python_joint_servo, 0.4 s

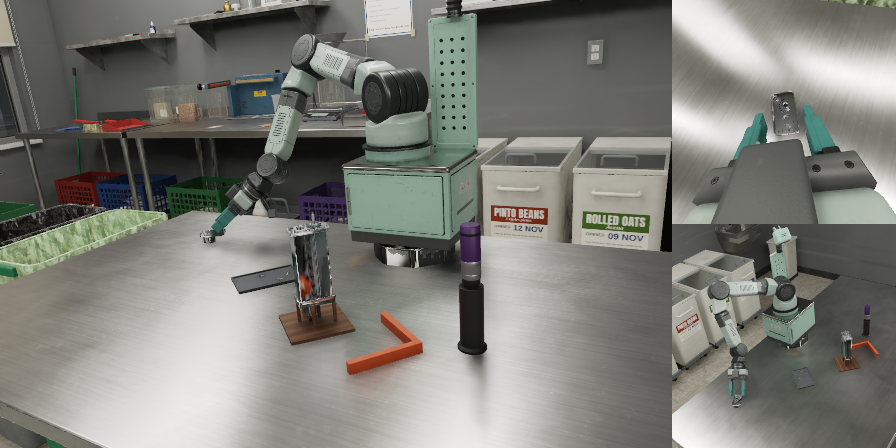R joints 121 70 32 116 -21 -33 -38, 68 -564 52, 41 -65 -64, -85 -53 0, 54. Camera 1164 505 480, -81 -50 -29, -50 86 -9
arm.servo_j([2.115, 1.214, 0.558, 2.017, -0.373, -0.578, -0.665])
arm.gripper.move(0.054)

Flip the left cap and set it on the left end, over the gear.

arm.servo_j([2.116, 1.243, 0.556, 1.998, -0.390, -0.586, -0.665])
